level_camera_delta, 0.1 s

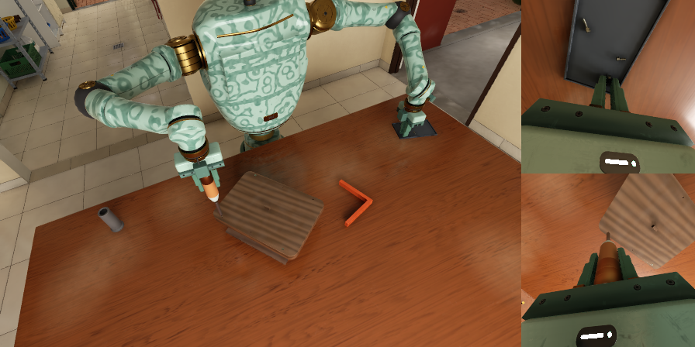R -207 579 481, 0 100 0, 96 0 28, 34. L 496 825 885, 0 100 0, 20 0 -98, 10. Base. Camera 840, -9 75 65, 99 11 0

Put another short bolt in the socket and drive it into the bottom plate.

R500484500500500500490 L500501500500500500501 B500500500
